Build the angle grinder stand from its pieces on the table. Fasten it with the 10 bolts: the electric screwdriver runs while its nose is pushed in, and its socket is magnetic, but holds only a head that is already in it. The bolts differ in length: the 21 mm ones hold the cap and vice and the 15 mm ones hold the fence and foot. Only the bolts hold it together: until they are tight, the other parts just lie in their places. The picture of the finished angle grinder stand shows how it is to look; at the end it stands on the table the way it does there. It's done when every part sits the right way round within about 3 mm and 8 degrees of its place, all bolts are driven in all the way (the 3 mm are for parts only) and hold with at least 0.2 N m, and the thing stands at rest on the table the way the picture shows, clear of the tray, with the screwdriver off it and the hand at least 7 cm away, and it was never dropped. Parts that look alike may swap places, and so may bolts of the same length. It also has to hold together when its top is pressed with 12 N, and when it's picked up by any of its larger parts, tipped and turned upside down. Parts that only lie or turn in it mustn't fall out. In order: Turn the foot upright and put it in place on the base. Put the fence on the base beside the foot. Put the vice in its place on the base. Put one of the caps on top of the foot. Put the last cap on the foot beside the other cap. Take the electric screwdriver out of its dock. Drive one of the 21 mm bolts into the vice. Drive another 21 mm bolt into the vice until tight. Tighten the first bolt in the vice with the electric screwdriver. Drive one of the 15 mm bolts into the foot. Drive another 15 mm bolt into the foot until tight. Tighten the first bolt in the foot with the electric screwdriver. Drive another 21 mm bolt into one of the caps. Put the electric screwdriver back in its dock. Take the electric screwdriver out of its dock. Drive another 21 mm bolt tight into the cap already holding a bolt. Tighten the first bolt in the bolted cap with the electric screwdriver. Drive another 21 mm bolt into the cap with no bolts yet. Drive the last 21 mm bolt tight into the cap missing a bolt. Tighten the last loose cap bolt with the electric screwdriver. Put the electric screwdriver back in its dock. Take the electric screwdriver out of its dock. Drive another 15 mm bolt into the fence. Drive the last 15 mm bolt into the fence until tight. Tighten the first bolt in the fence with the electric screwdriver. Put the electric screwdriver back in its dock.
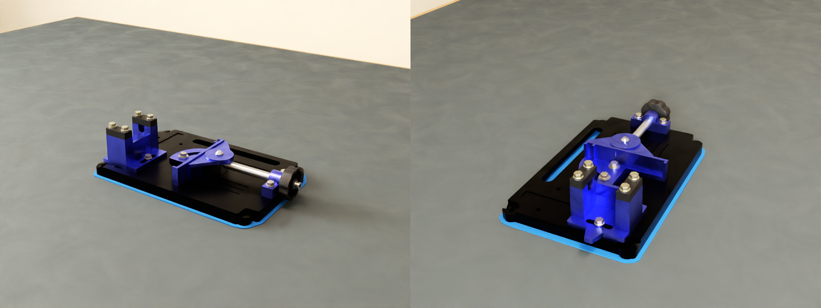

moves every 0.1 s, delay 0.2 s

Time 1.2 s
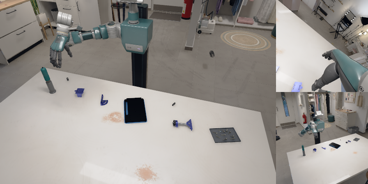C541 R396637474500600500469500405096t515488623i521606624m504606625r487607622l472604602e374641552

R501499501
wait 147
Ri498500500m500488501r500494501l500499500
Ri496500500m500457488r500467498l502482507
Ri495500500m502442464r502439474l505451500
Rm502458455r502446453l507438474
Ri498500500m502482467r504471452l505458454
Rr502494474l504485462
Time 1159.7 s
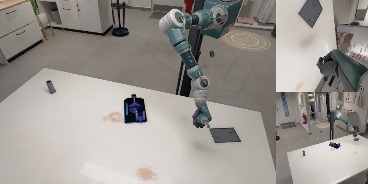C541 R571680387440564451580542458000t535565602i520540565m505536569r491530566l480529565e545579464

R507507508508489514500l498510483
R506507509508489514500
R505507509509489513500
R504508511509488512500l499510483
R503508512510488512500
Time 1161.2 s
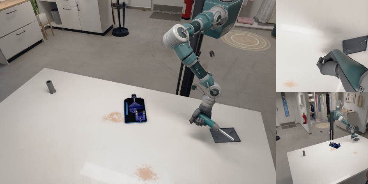C541 R574694402440551438536586535000t535565602i520540565m505536569r491530566l480529565e549595458

R490513523513488506500
R489513523512488506500
R490510521510490505500
R490510518509492503500
R492510513506495501500
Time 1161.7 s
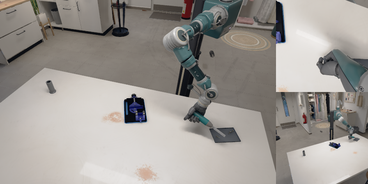C541 R570701412446556438515579559000t535565602i520540565m505536569r491530566l480529565e549597458

R494512508504497500500
R498513504
R500512503
R501507502l500510482
hold
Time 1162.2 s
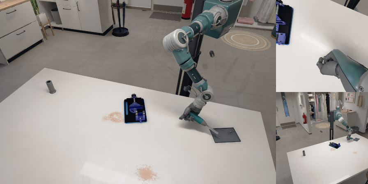C541 R567708416448560439508575566000t535565602i520540565m505536569r491530566l480529565e549600458

hold
hold
Rl499510482
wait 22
Rl498510483
hold
hold
Rl499510483
hold
hold
hold
Rl499510482
hold
hold
hold
R499499502
R498500503
R497501503
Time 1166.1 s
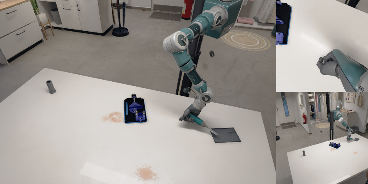C541 R567709416448560439508575566000t535565602i520540565m505536569r491530566l480529565e550601458

R498501503
R500500503500500500500
R501501503l500510482
R501502502
R500502501
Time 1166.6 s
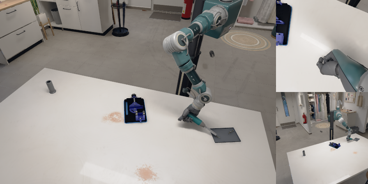C541 R566710417448559439507575566000t535565602i520540565m505536569r491530566l480529565e550602458

Rl499510482
R501500501
R501500502
R500501502
R500501502
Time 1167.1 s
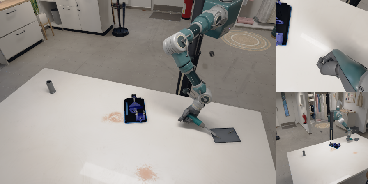C541 R566711417448559439507575566000t535565602i520540565m505536569r491530566l480529565e550603458

R500501501
R501501501
R501501501
R501501501
R500501501
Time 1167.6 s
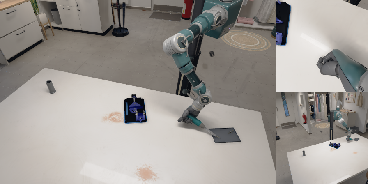C541 R566713417448559439507575566000t535565602i520541565m505536569r491530566l480529565e550604458

R500499501500500499500
R500498502
hold
hold
hold
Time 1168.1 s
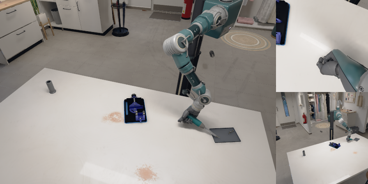C541 R566713417448560439508575566000t535565602i520541565m505536569r491530566l480529565e550604458

hold
hold
hold
hold
Rl499510483
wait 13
Ri499506491
hold
hold
hold
Rr499513486
R501498501
R502497500500500500500
R502498499
R502499499
R502499499
R502499500
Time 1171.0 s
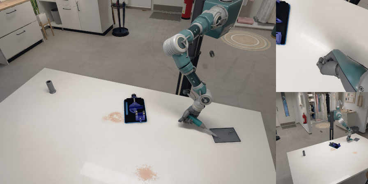C541 R567713416448559439508575566000t535565602i520540565m505536569r491530566l479529565e550604458

R503499501
R503499502r498513487
R504499502
R503499501
R503499500
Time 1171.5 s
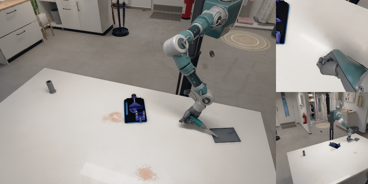C541 R568713416448559439508575566000t535565602i520540565m505536569r491530566l479529565e550605458

R503499499
R504499498i500507491
R506499497
R507499497
R507499497i500506491
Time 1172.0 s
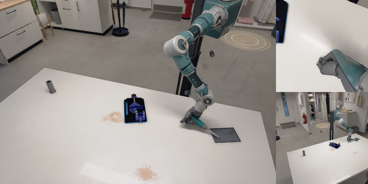C541 R570713414448559439508575566000t535565602i520541565m505536569r491530566l479529565e551607457

hold
R502499500
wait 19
Ri499506491
hold
hold
hold
hold
hold
hold
hold
hold
R501498501
R501498500
R502498499
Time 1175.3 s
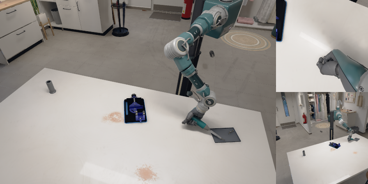C541 R571713413448559439508575566000t535565602i520540565m505536569r491530566l479529565e551609457

R503499500
R503499501
R503499501
R503498500
R503499499
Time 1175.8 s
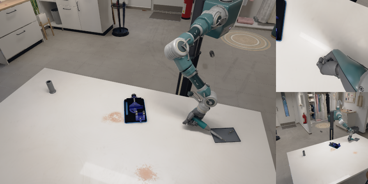C541 R573713413448559439508575566000t535565602i520540565m505536569r491530566l479529565e552609457

R503499499
R504499499
R504499499
R503499497501499500500
R500499488501493500500
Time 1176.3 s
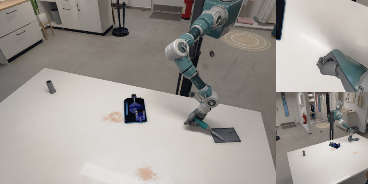C541 R574713411448559439508575566000t535565602i520540565m505536569r491530566l479529565e552611457

R497500478500487500500
R497499473500485500500
R500499475500485500500
R503498479500488500500
R505499485500491500500i500506491
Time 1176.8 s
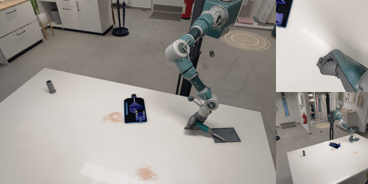C541 R574713400461560430495575566000t535565602i520541565m505536569r491530566l479529565e553612456

R505498493500495501500
R506499499
R506498502
R506499502
R506499501
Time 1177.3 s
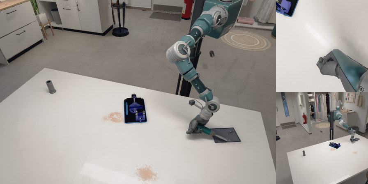C541 R577713396467559427489575566000t535565602i520541565m505536569r491530566l479529565e554614456

R507499501
R507498502
R507498503
R506498502
R506499502l498510483
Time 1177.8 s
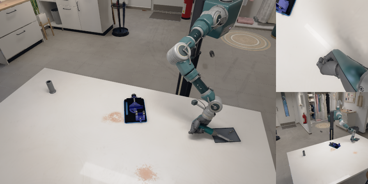C541 R580713396466559427489575566000t535565602i520541565m505536569r491530566l479529565e555616456

R506499502
R506499502
R505498502l499510483
R506498502
R506499502
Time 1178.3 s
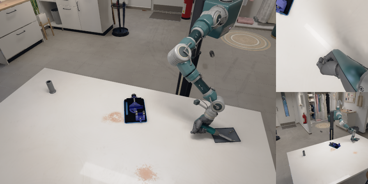C541 R583713396466559427489575565000t535565602i520540565m505536569r491530566l479529565e556617455

R507499502
R506499502
R506499502
R506499502
R507499502
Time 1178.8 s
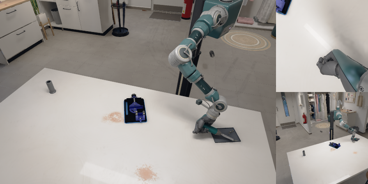C541 R586713397466559427489575566000t535565602i520541565m505536569r491530566l479529565e557619455

R507499502l500511483
R506499502
R505499501
Rl499510483
hold
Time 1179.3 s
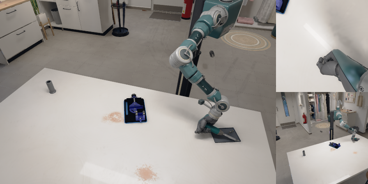C541 R589713397466559427489575565000t535565602i520541565m505536569r491530566l480529565e559621455

R500499502
hold
hold
hold
hold
hold
hold
Rl499510483
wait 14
R500498502
R501498503
hold
hold
R501499501
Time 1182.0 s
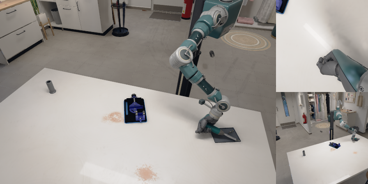C541 R590713397466559427489575565000t535565602i520541565m505536569r491530566l480529565e559621455

R502499501
R502499501l499510484
R502499501
R500499501
hold
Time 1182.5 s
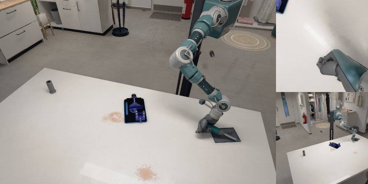C541 R590713397466559427489575565000t535565602i520541565m505536569r491530566l480529565e559621455

Ri499506491
hold
hold
hold
hold
Rr498513486
Rm500507487
hold
Rl499510483
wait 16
R501498501
hold
R502498502
R502499503
R501500503
R501498501495498501500
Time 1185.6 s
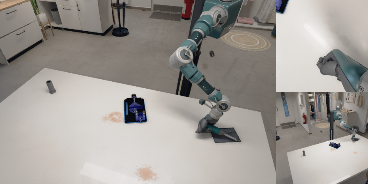C541 R590712397466559427489575565000t535565602i520541565m506536569r491530566l479529565e559621455

R502495498488495504500
R502492496483493506500
R503491496482493506500
R503490497482493506500
R504490497481493506500
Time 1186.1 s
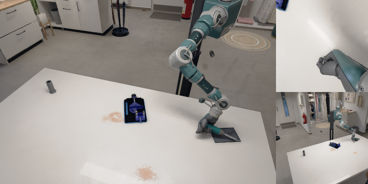C541 R590710395469544416482584551000t535565602i520540565m506536569r491530566l479529565e558621456

R504490498481492506500
R505490498481492505500
R505490499481493505500
R505490500481493506500
R505491501481492506500
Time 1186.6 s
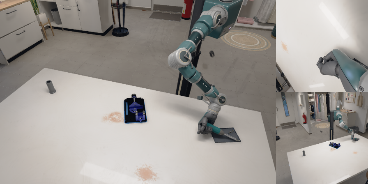C541 R592704393477512403468593519000t535565602i520540565m506536569r491530566l479529565e558624457

R506491501481492506500r499513487
R506491501482493505500
R506490502482493505500
R507491503481493505500
R507491504481493506500l499510482
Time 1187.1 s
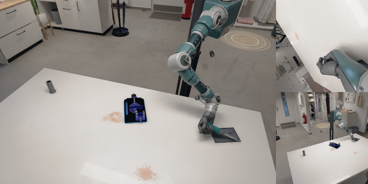C541 R594699392489479403459590485000t535565602i520540565m506536569r491530566l480529565e559630459

R505493504488495503500i500506491
R503496502498499500500
R502498500504502498500
R502498499506502498500
R500497501505502498500
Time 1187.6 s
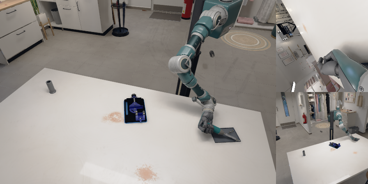C541 R595695393498462408456583466000t535565602i520540565m506536569r491530566l480529565e560633460

R497496503
R497491506
R498483508m499507487r498513486
R501479509500500498500
R503480510
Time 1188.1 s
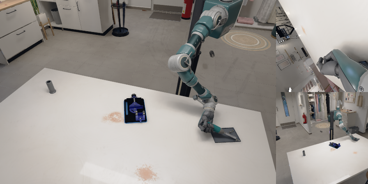C541 R595693394496467406456585472000t535565602i520540565m506536569r491530566l480529565e558629460

R503485509
R503489506
R502493503r498513487
R501496502i499506492
hold
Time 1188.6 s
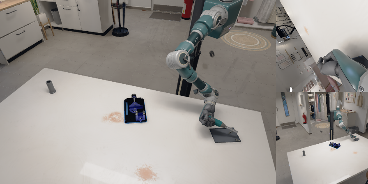C541 R596686398496467406457586472000t535565602i520540565m505536569r491530566l480529565e556625459

Ri500507491
hold
hold
Ri500506492
hold
Ri500507491
hold
Ri499506492
hold
Ri500507491m500507487
hold
hold
Ri500506492
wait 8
Rr499513487
hold
hold
hold
hold
Ri499506492
hold
hold
hold
hold
Rr498513487
hold
hold
hold
hold
hold
hold
hold
R500499501
R500501500
R499504499l499510483
R499505499
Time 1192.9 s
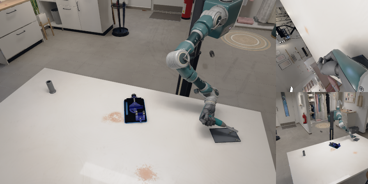C541 R596686398495466406457586471000t535565602i520540565m505536569r491530566l479529565e556625459

R499505499
R499504499
R499504499i500506492
R499504499
R500504499
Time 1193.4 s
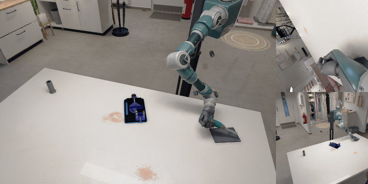C541 R595689397495466406457586471000t535565602i520540565m505536569r491530566l479529565e557627460

R499504499501500500500
R499504499
R499505499
R499504499
R499504499
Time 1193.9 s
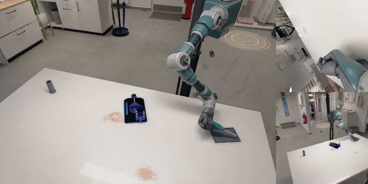C541 R595692396496467406456585472000t535565602i520540565m505536569r491530566l479529565e558629460

R499502498
R499500496
R498498495
R498498496
R498499496
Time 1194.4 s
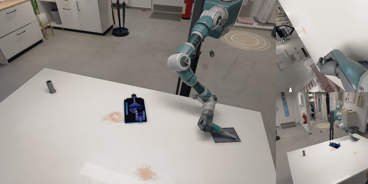C541 R594694393496467406456585472000t535565602i520540565m505536569r491530566l479529565e558630460

R499500498m500506486
R500502500
R501504502
R501504502
R500503501
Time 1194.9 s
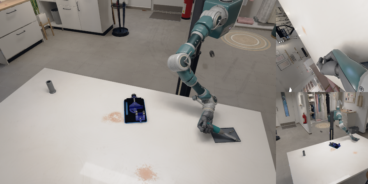C541 R594695392496467406456585472000t535565602i520540565m506536569r491530566l479529565e559631460

R500502501
R502501501
R504500501
R503500500
hold
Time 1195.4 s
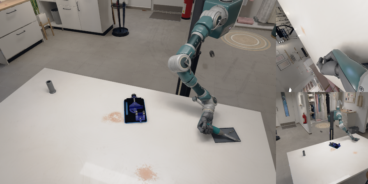C541 R594696392496467406456586472000t535565602i520540565m506536569r491530566l479529565e559632460

Rm500507487r499513486
R500499501
hold
R501499501i499506492
hold
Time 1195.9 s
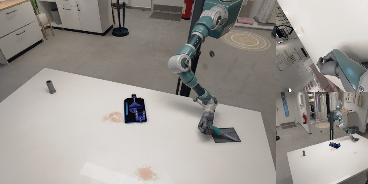C541 R595697392495467406457586472000t535565602i521540565m506536569r491530566l480529565e560632460

R500499501
hold
Rm499507487r498513487
hold
hold
hold
Rl500510482
hold
hold
hold
hold
Rl499510483
hold
hold
hold
hold
Rm500507487
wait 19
Rl499510483
hold
hold
hold
R501498501
R502498501
R502498502
R502499503
R502499504
hold
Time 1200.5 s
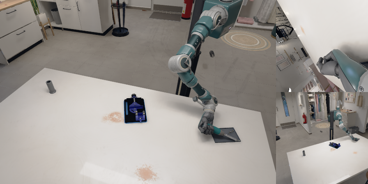C541 R595696392496467406457586472000t535565602i520540565m505536569r491530566l479529565e560632460

R501500503
R502500502497499501500
R503497503492497502500
R502499503496498501500
R500503501507502498500
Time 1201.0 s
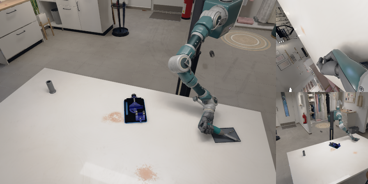C541 R595696393496464407456584469000t535565602i520541565m506536569r491530566l479529565e560634461

R498507499516506496500
R498509500519507495500r498513487
R498509501519507495500
R499509501519507495500m499507488
R499509502520507495500
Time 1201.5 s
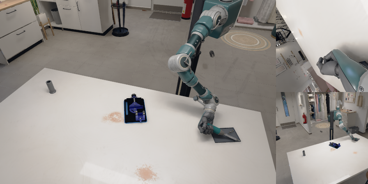C541 R594699392489480403459590486000t535565602i520541565m506536569r491530566l480529565e559629459

R499509503520507495500
R499508503519508495500
R499509504519508495500
R499508504519508495500
R499508505519508495500m500507487
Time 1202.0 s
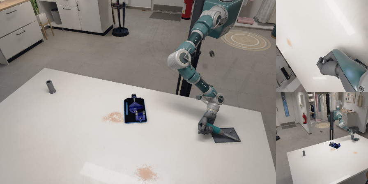C541 R592705393477513404469593520000t535565602i520541565m505536569r491530566l479529565e557624457

R499507505519508495500
R499507505520508495500
R499506506520508495500
R500506506519508495500
R500503505514506496500
